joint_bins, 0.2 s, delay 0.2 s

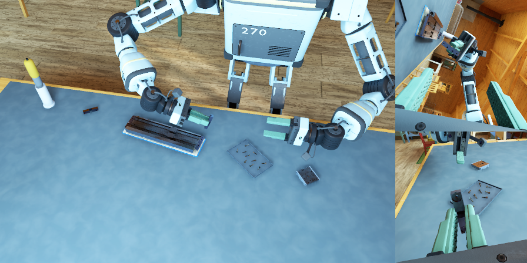R joints 77 63 -79 102 -31 46 -108, 439 -173 117, 1 94 -33, 98 5 17, 12. L joints 51 38 -46 97 -45 50 10, 449 49 141, 0 -100 0, 17 0 99, 76. Torso joints 425. Base. Camera 1236 -31 1013, -63 -14 -76, -20 98 -1

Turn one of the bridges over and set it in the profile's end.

137 143 128 133 90 145 116 0 128 128 128 128 128 128 128 176 128 128 128 128
